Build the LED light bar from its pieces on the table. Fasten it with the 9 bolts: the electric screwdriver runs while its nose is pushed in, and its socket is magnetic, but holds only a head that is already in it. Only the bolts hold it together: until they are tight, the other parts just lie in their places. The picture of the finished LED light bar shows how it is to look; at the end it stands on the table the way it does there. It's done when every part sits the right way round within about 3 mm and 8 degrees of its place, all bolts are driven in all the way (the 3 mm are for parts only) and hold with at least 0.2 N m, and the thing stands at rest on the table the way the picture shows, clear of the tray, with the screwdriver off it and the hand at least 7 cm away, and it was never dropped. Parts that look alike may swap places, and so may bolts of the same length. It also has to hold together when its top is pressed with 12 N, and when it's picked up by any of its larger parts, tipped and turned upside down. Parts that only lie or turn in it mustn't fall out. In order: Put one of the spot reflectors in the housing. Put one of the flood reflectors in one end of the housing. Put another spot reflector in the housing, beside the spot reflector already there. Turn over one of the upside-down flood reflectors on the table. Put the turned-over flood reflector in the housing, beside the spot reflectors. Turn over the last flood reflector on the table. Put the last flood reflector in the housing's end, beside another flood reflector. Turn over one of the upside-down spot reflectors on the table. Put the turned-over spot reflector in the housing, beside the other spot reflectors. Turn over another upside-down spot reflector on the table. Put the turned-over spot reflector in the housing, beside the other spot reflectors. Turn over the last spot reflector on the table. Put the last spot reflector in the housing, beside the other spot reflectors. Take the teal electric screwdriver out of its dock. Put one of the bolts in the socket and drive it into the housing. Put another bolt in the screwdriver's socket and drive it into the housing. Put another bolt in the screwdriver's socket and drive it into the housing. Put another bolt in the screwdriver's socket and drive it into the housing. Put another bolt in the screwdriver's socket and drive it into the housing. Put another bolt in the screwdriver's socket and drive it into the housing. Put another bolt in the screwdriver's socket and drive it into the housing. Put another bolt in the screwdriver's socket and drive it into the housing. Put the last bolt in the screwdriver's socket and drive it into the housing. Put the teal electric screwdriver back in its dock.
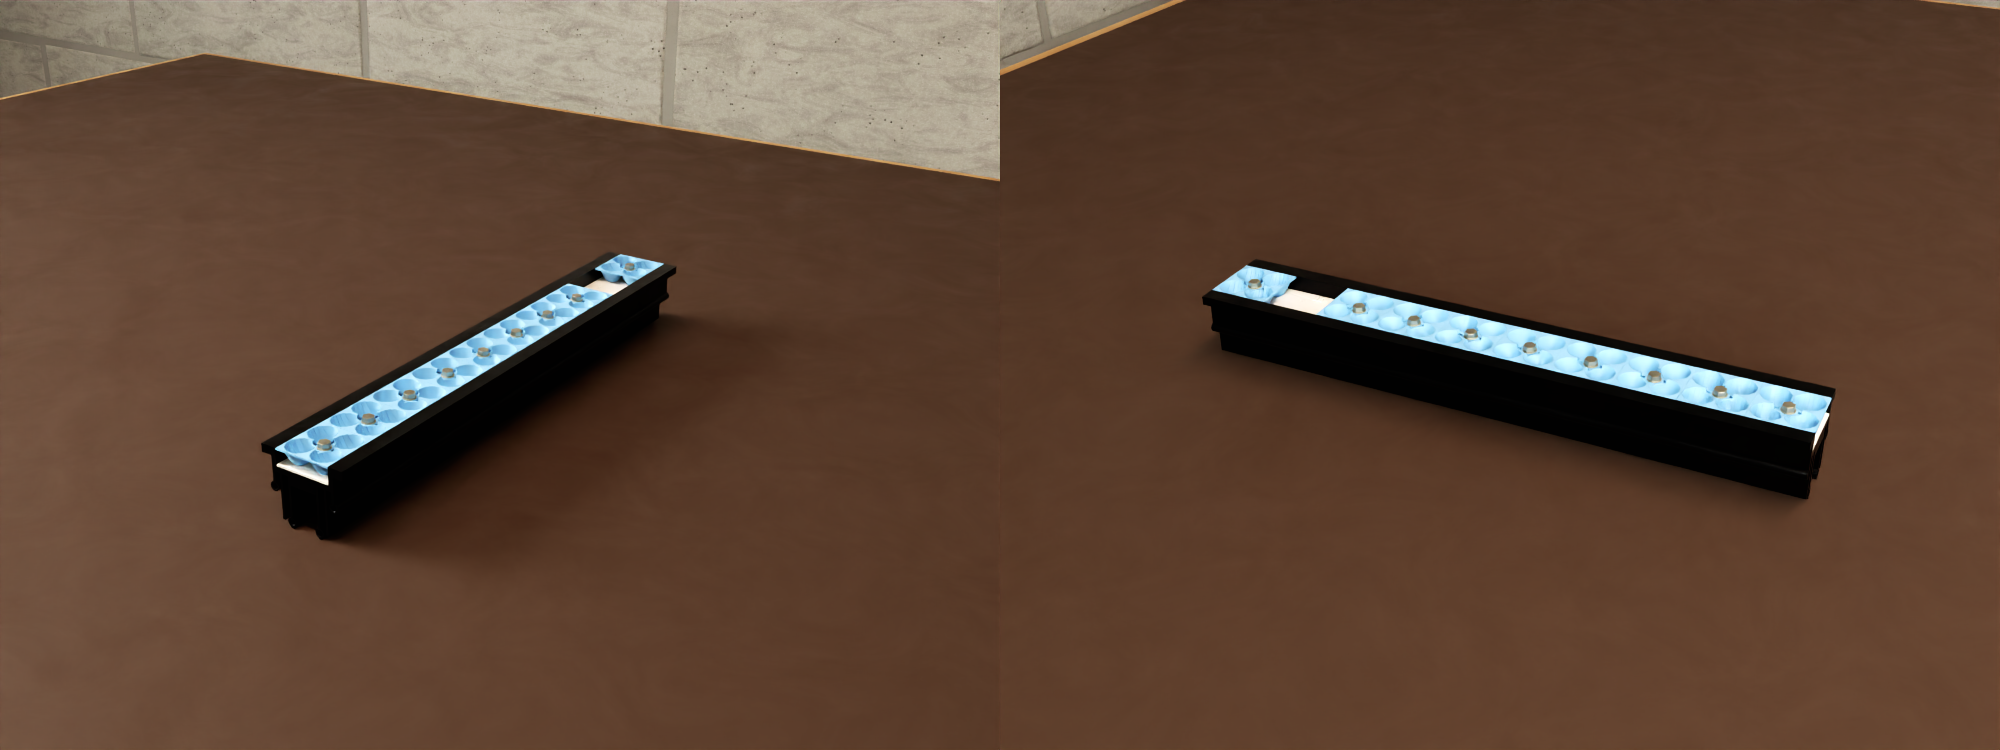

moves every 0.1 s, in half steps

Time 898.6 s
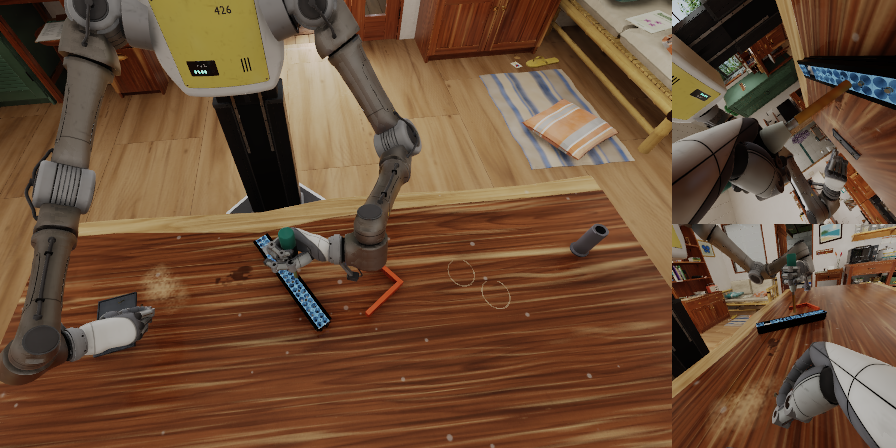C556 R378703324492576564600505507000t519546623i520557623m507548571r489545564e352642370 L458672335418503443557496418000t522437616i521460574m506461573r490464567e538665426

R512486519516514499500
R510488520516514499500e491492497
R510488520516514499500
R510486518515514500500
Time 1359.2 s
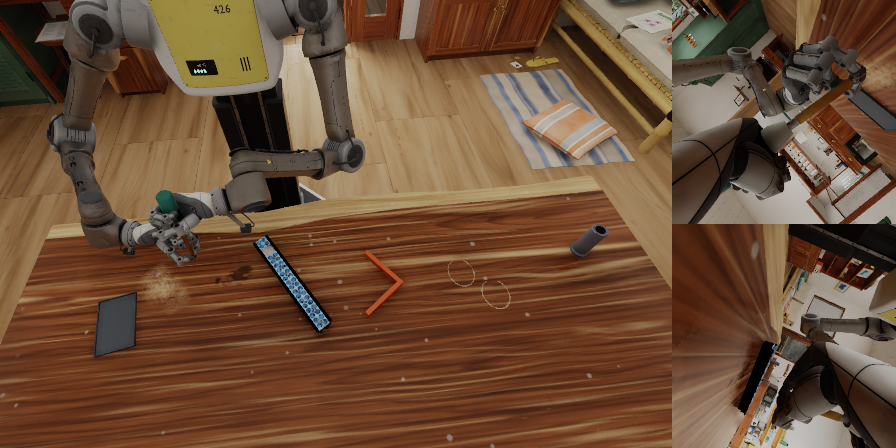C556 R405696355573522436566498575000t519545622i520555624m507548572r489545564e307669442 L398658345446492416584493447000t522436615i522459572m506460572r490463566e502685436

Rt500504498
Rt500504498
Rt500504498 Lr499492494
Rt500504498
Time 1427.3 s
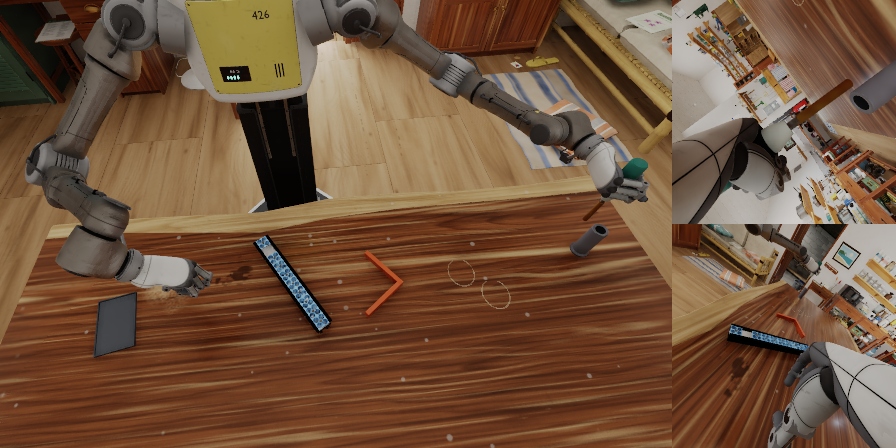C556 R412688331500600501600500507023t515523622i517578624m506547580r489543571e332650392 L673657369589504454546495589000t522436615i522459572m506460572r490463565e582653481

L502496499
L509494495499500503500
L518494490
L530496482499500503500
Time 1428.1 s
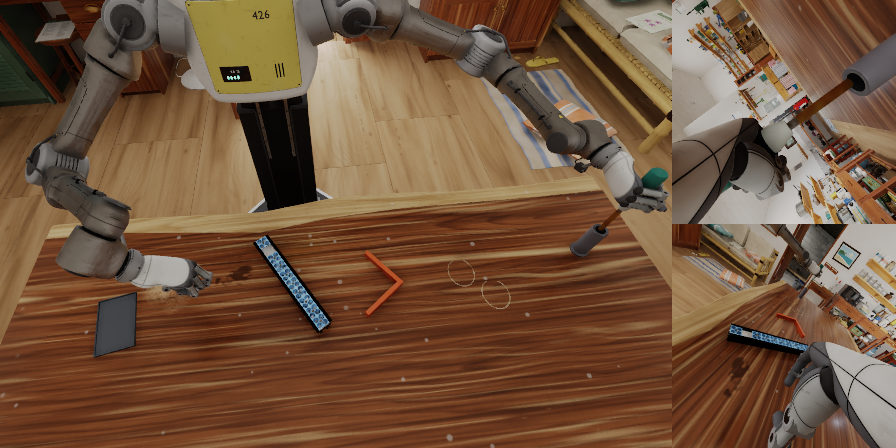C556 R412688331500600501600500507023t515523622i517578624m506547580r489543571e332650392 L682660364589503454546497589000t522436615i522459572m506460572r490463566e594633477

L503532503
L496546501501500502500m500490492
L494556500
L496560499
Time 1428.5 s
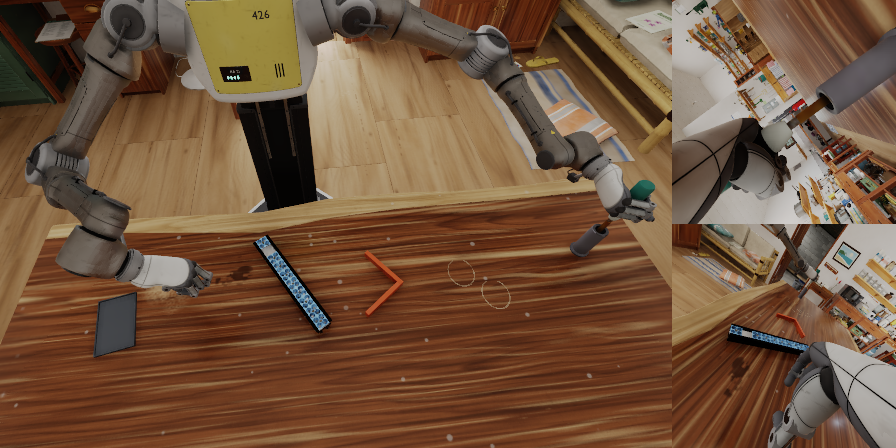C556 R412688331500600501600500507023t515523622i517578624m506547580r489543571e332650392 L682671364589503454546497589000t522436615i522459572m506460572r490463566e595631473

L496550499
L496534501
L497516503r499493493
L497504503
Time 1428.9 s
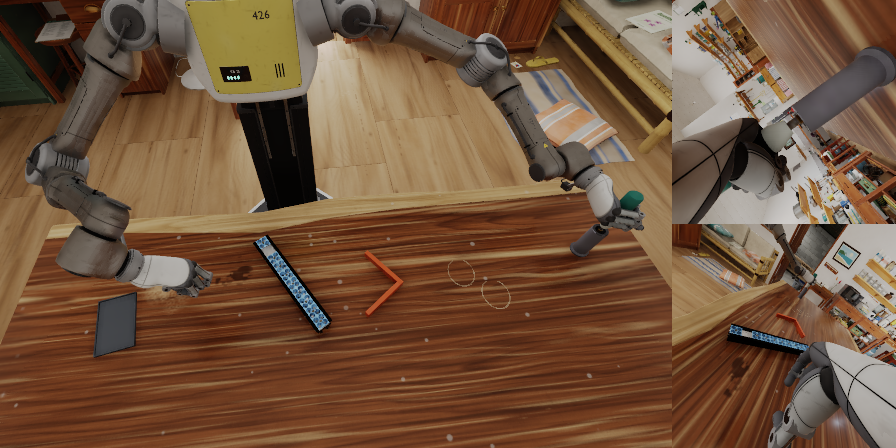C556 R412688331500600501600500507023t515523622i517578624m506547580r489543571e332650392 L682678364589503454546497589000t522436615i522459572m506460572r490463565e594635469

Lm499490492
hold
hold
hold
hold
hold
hold
Lm500490492
Li501494490
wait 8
Li500494490r500492494
hold
hold
hold
hold
hold
hold
L499496503
L499500504
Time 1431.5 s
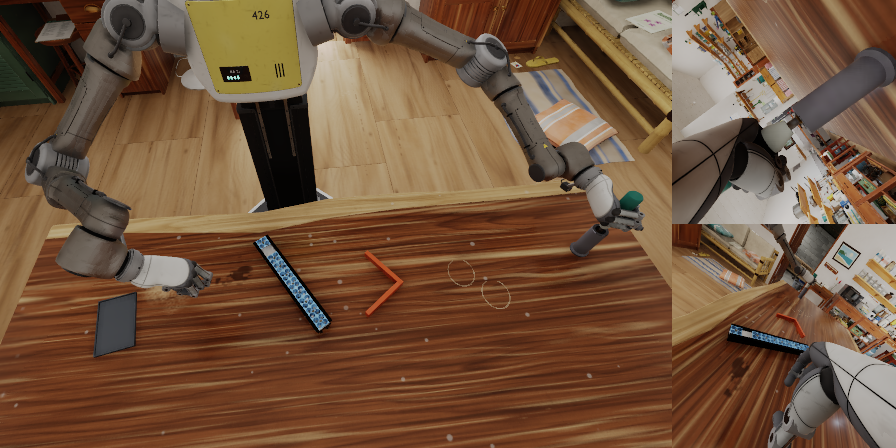C556 R412688331500600501600500507023t515523622i517578624m506547580r489543571e332650392 L682678364589503454546497589000t522436615i522459572m506460572r490463566e594635469

L499504504
L499508504r499493493
L499512504
L499512503
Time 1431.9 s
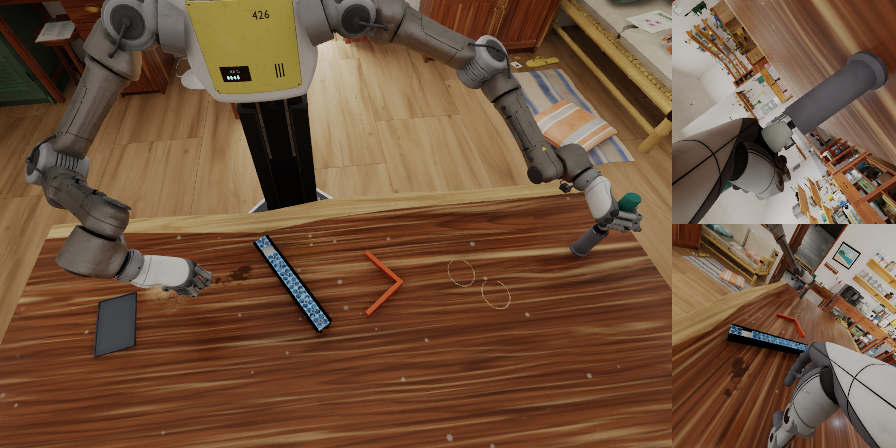C556 R412688331500600501600500507023t515523622i517578624m506547580r489543571e332650392 L683681364589503454546497589000t522436615i522459572m506460572r490463565e594636468

L499512503m501490492
L498508501
L497506503
L497502503m500490492
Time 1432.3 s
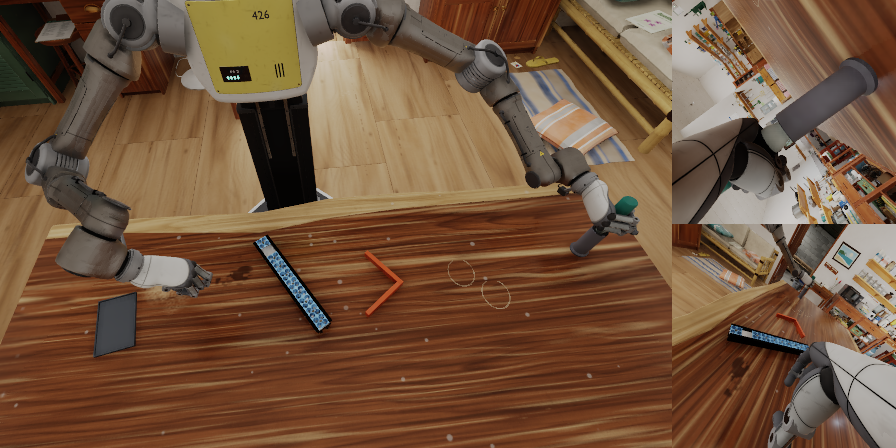C556 R412688331500600501600500507023t515523622i517578624m506547580r489543571e332650392 L683683364589503454546497589000t522436615i522459572m506460572r490463565e594637466

Lr499492494
hold
L497498505
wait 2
Lm499490492
hold
L497498503499502498500t501495497i500500503m500497498r500499499
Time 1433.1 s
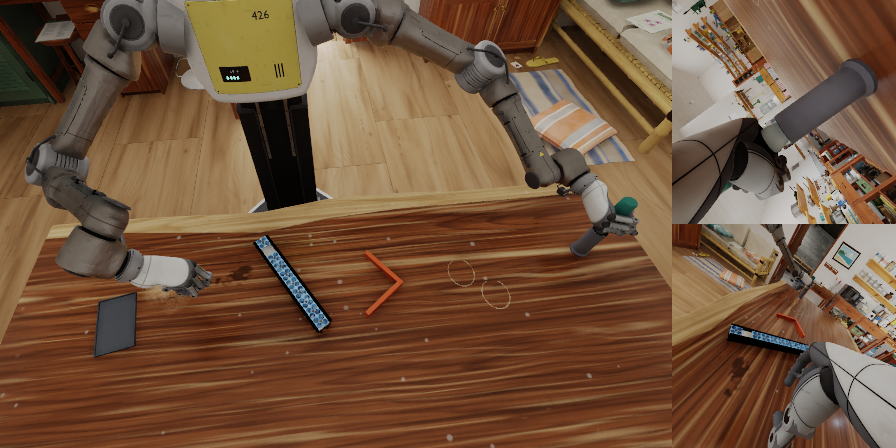C556 R412688331500600501600500507023t515523622i517578624m506547580r489543571e332650392 L683684364589504455545498589000t522436615i522459572m506460572r490463566e593637465

Lt498505507i500505523m500499510r500500503
Lt493532520i502483554m500486540r499498530
Lt489555519i504444562m500452558r497468558
Lt491553509i504432549m501432550r497434559
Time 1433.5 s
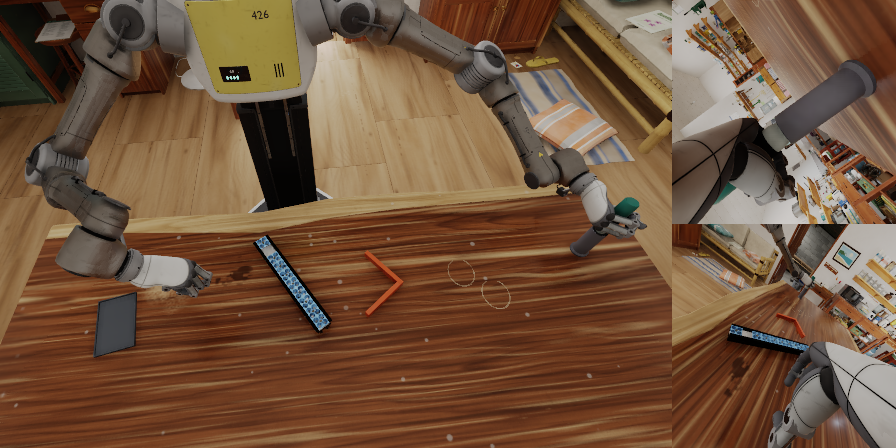C556 R412688331500600501600500507023t515523622i517578624m506547580r489543571e332650392 L682684364589503455545498589003t516467635i523446625m505448612r489461597e593638465

Lt494539500i502447512m501448524r500434536
Lt497523497i499478498
Lt498512497i499490497m500487499r502484499
Lr500489498
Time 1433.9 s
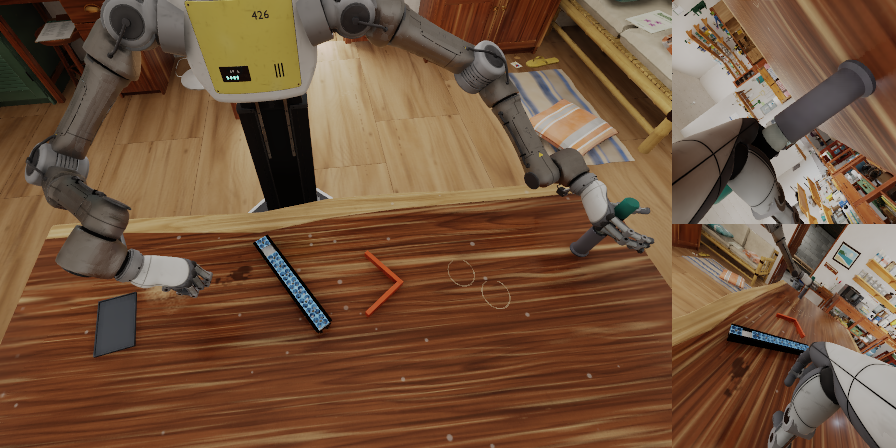C556 R412688331500600501600500507023t515523622i517578624m506547580r489543571e332650392 L682684364589503454546497589097t509507634i524393636m506395636r489396633e593637465

hold
Lm500498500r500494499
hold
L494498506
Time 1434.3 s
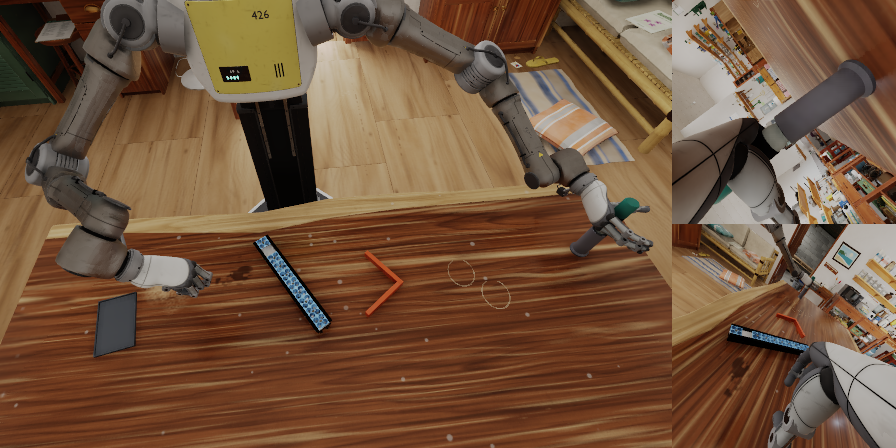C556 R412688331500600501600500507023t515523622i517578624m506547580r489543571e332650392 L682684364589503454546497589104t509510633i524391636m506387635r488387631e593637465

L483498512
L462496520500500500500e494506546
L441496531
L426492538
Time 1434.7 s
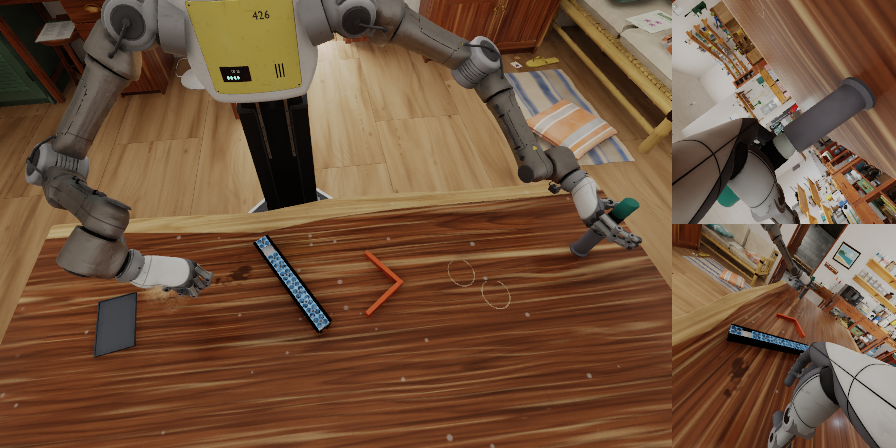C556 R412688331500600501600500507023t515523622i517578624m506547580r489543571e332650392 L676684368589504455545497589104t509510633i524391636m506387635r489387631e591639475

L419488542
L423478541e453536582
L428468538e488480573
L432456532
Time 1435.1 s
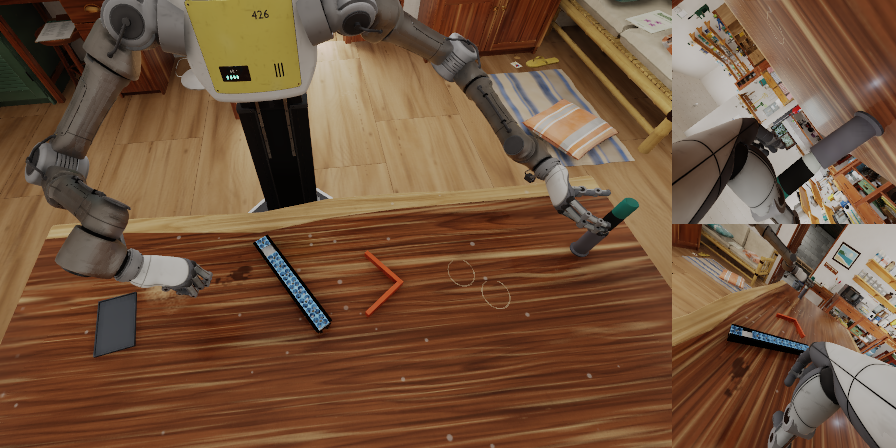C556 R412688331500600501600500507023t515523622i517578624m506547580r489543571e332650392 L660680376589503455545498589104t509510633i524391636m506387635r489387631e584644493

L438452530
L451460524
L465472515
L482484508
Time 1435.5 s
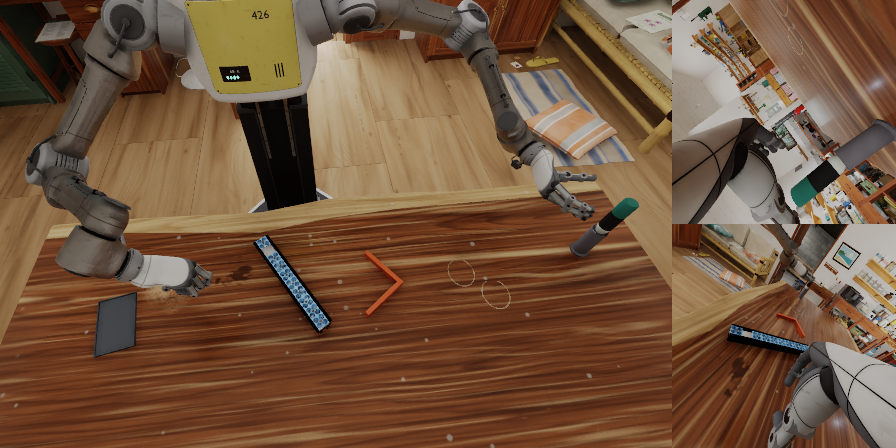C556 R412688331500600501600500507023t515523622i517578624m506547580r489543571e332651392 L650673381589503455546497589104t509510633i524391636m506387635r489387631e588628502

hold
hold
hold
hold
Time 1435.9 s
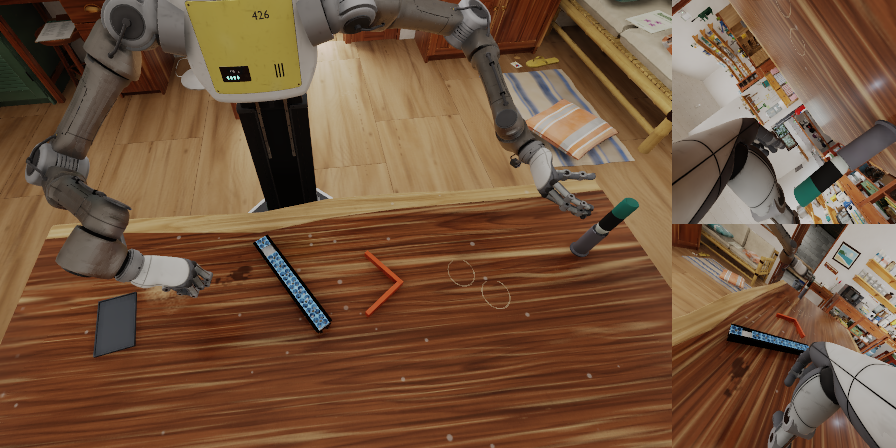C556 R412688331500600501600500507023t515523622i517578624m506547580r489543571e332651392 L649672381589503454546497589104t509510633i524391636m506387635r489387631e589627502

hold
hold
hold
hold
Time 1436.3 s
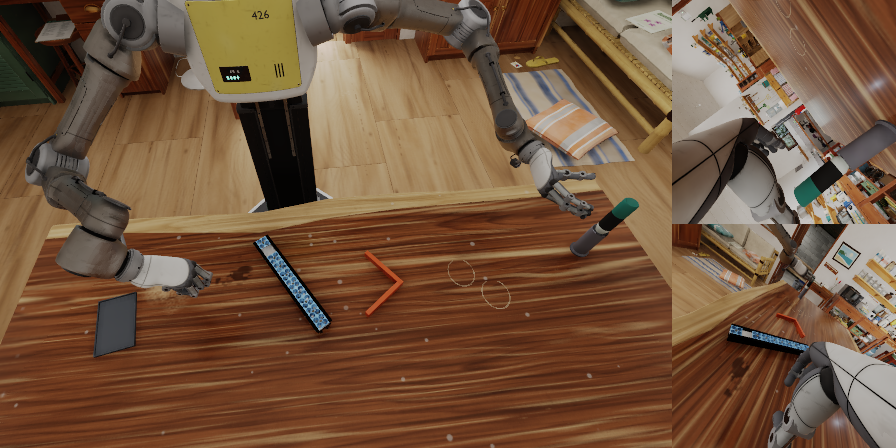C556 R412688331500600501600500507023t515523622i517578624m506547580r489543571e332651392 L649672381589503454546497589104t509510633i524391636m506387635r489387631e589627502

hold
hold
hold
hold
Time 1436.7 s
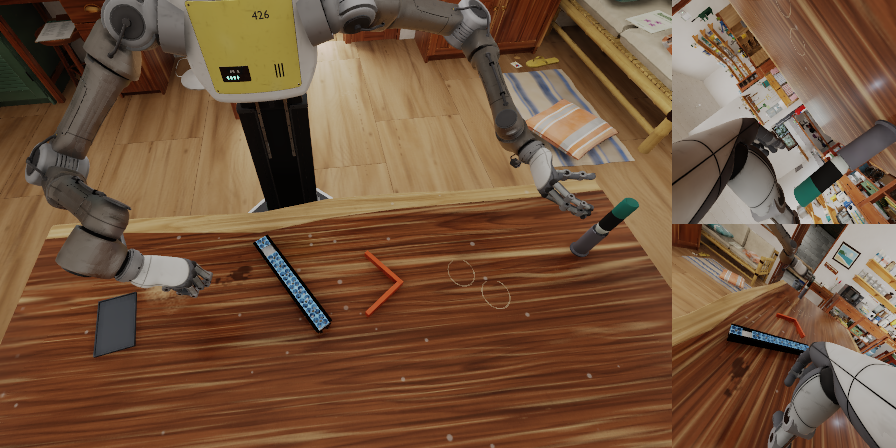C556 R412688331500600501600500507023t515523622i517578624m506547580r489543571e332651392 L649672381589503454546497589104t509510633i524391636m506387635r489387631e589627502

done
